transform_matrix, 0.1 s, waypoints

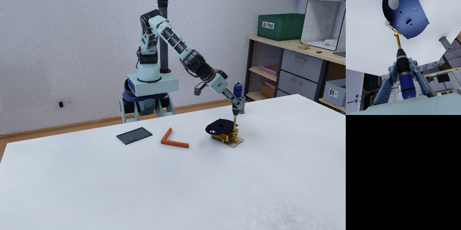R 660 207 203, 6 71 -70, -100 8 0, 34. Base. Camera 1581 -430 663, -85 32 -43, 35 93 -1
matrix: -0.056 -0.997 0.061 0.660 -0.700 0.083 0.709 0.207 -0.712 -0.003 -0.702 0.203; gripper: 0.034
base: 0.000 0.000 0.000

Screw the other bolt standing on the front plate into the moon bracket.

matrix: -0.054 -0.997 0.061 0.660 -0.698 0.082 0.711 0.207 -0.714 -0.004 -0.700 0.203; gripper: 0.021
base: 0.000 0.000 0.001
